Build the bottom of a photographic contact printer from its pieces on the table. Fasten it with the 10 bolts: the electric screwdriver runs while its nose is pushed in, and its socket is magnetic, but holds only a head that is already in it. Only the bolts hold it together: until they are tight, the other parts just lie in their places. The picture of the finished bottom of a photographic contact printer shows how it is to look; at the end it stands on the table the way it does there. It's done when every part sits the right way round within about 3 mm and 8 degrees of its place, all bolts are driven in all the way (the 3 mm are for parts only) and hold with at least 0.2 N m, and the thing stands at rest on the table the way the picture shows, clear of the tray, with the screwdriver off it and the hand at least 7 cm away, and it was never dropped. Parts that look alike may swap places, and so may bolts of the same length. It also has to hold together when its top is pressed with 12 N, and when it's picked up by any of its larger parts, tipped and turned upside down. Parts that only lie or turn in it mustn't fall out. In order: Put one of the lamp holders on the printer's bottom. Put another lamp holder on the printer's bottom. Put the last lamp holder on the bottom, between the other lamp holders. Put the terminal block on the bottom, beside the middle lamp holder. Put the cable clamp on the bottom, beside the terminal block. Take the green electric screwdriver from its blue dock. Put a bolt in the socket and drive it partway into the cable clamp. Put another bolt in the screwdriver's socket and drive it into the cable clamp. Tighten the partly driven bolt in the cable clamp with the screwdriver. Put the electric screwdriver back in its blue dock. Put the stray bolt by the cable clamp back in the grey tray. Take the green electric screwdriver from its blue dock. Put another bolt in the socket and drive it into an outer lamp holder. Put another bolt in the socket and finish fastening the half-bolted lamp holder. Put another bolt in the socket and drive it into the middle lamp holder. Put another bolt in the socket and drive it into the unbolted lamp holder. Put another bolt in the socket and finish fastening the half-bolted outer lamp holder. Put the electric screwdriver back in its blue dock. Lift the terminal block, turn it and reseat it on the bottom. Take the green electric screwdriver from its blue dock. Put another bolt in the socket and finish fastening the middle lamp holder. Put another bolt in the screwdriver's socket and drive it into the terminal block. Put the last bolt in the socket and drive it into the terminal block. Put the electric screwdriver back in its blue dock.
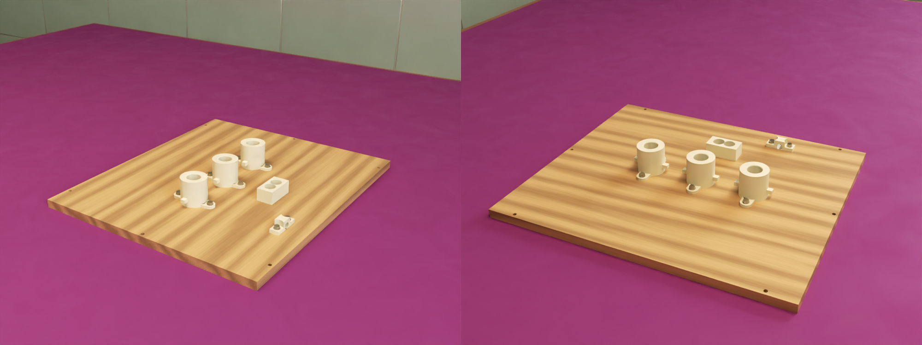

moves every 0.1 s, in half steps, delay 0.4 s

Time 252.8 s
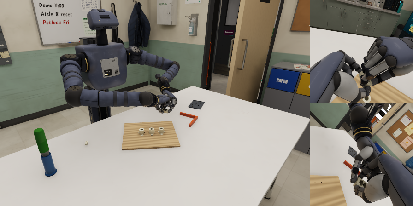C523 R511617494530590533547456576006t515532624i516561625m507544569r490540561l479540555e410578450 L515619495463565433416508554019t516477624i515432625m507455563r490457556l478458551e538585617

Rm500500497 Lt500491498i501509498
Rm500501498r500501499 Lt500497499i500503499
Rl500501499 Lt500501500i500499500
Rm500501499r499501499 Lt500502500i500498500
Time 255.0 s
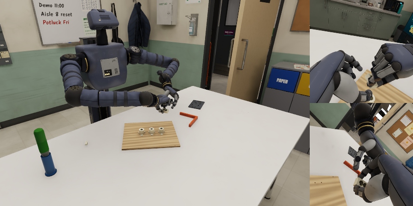C523 R511617494530590533547456576006t515532624i516561625m507545563r490543556l478542551e410578450 L518614501463565433416508554032t515486624i515421625m506457574r490459566l479461559e538580624

hold
hold
hold
hold
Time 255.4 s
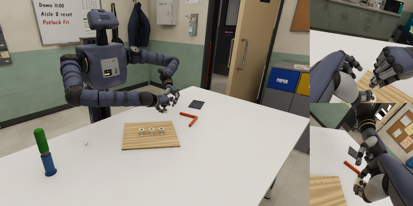C523 R511617494530590533547456576006t516532624i515561625m507545563r490543556l478542551e410578450 L519612503463565433416508554032t515486624i515421625m506457574r490459566l479461559e538578625

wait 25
R496504502498498501500 L502498504502502499500
R490510503495492503500e504490500 L506494508502508495500
R482518509488482504500 L510490515503518489500
R470528516480472506500 L514486522507528483500
R464536521475464508500 L518482527509534478500
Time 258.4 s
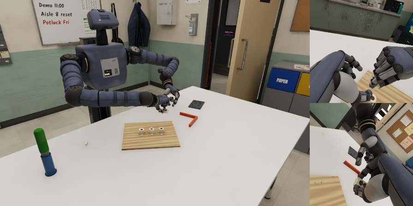C523 R511617494530590532547456577006t516532624i516561625m507545563r490543556l478542551e410578450 L519612503463565434416508554032t515486624i515421625m506457574r490459566l479461559e538578625

R462538522473462509500 L519480528508536476500
R463538519475462508500e528480510 L520480530508538476500e497444520
R463538519476464510500 L520482530509538475500
R464536517478466509500 L519482528509536475500
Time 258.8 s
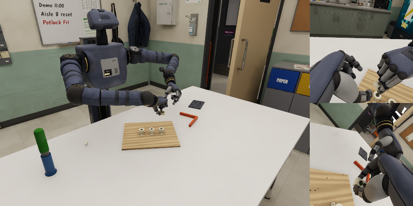C523 R506622497522594527536467587006t516532624i516561625m507545563r490543556l478542551e412576450 L521610507460571442427513567032t515486624i515421625m506457574r490459566l479461559e538572629

R464538518478466509500 L517486527509538475500
R467544515480470506500 L518494531509544470500
R471550513483476507500 L520504535510550468500
R478548509488484504500 L520518539512552467500
